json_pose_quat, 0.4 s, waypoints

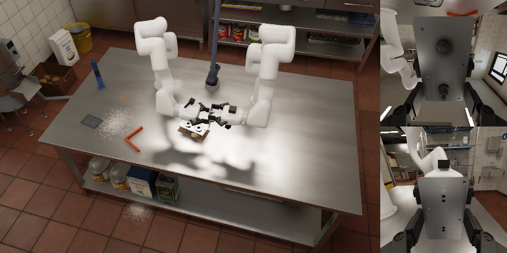R 447 80 960, -1 100 -1, 100 1 -4, 71. L 449 112 998, 0 -100 0, 100 0 -3, 71. Camera 1519 353 2156, -62 -22 -76, -28 96 -4
{"right": {"position": [0.447, 0.080, 0.960], "rotation": [0.510, -0.509, -0.494, -0.486], "gripper": 0.071}, "left": {"position": [0.449, 0.112, 0.998], "rotation": [0.491, 0.492, 0.509, -0.508], "gripper": 0.071}}

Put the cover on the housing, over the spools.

{"right": {"gripper": 0.050}, "left": {"rotation": [0.494, 0.494, 0.506, -0.506], "gripper": 0.084}}
